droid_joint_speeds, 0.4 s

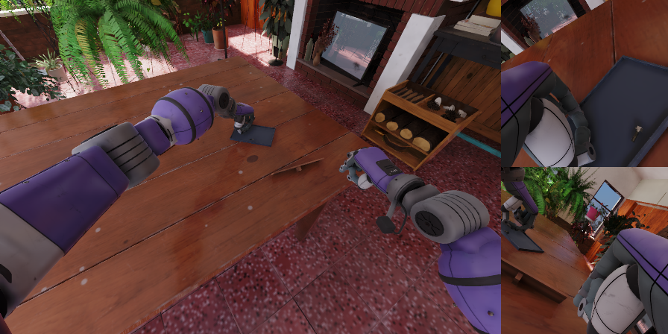R joints 40 42 -20 117 38 -35 6, 551 -148 77, 48 27 -84, 73 42 54, 0, tips 21 44 81, 17 48 125, 7 44 75, -10 40 66. L joints 93 20 -58 42 64 -42 -10, 736 161 0, 8 -3 -100, -92 39 -9, 0, tips 17 -40 105, 19 -53 107, 7 -45 63, -10 -43 56. Torso joints 360. Base. Head 13 50. Camera 181 17 475, 63 14 -77, 22 -97 0

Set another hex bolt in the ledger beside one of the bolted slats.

[0.00, 0.00, 0.00, 0.00, 0.00, 0.00, 0.00, 1.00, 0.000, 0.000, 0.000, 0.000, 0.000, 0.000, 0.000, 0.000, 0.000, 0.000, 0.000, 0.000, 0.02, 0.06, 0.00, 0.13, -0.04, -0.07, 0.09, 1.00, 0.000, -0.003, -0.001, 0.000, 0.000, 0.000, 0.000, 0.000, 0.000, 0.000, 0.000, 0.000, 0.000, 0.000, 0.000, 0.000, 0.00, 0.00]
